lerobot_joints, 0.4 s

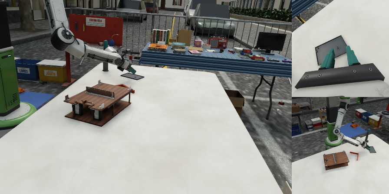R joints 62 42 -114 89 -126 20 -13, 774 199 824, 50 64 -59, 76 -65 -6, 38. Torso joints 549. Base. Camera 1058 -1394 1266, -10 93 -36, 99 13 7
{"j1.pos": 61.5, "j2.pos": 42.3, "j3.pos": -114.1, "j4.pos": 88.7, "j5.pos": -125.6, "j6.pos": 19.9, "j7.pos": -13.2, "grip.pos": 40, "t1.pos": 548.6, "forward.pos": 0.0, "left.pos": 0.0, "turn_left.pos": 0.0}

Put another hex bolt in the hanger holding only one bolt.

{"j1.pos": 42.6, "j2.pos": 52.8, "j3.pos": -123.2, "j4.pos": 77.6, "j5.pos": -112.2, "j6.pos": -5.6, "j7.pos": -13.7, "grip.pos": 40, "t1.pos": 548.5, "forward.pos": 0.0, "left.pos": 0.0, "turn_left.pos": 0.0}
